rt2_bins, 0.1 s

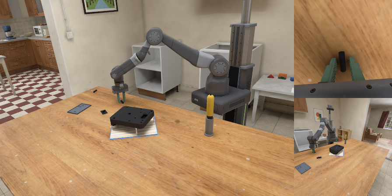R 545 -460 16, 0 1 -100, 99 -15 0, 28. Base. Camera 1079 844 630, -46 -79 -40, -85 53 -8

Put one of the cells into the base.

0 128 128 128 128 128 128 198 128 128 128
